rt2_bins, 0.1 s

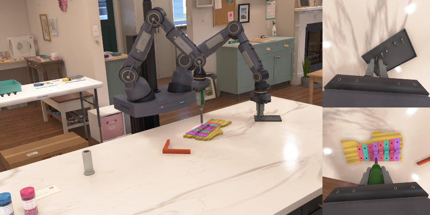R 359 54 923, 0 0 -100, 35 -94 0, 29. L 447 424 790, 0 -1 -100, 99 11 -1, 12. Base. Camera 1759 -1112 1434, -80 52 -28, 56 83 -7

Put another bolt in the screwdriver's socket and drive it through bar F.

0 127 127 127 128 128 128 255 128 128 128 128 128 128 228 128 128 128
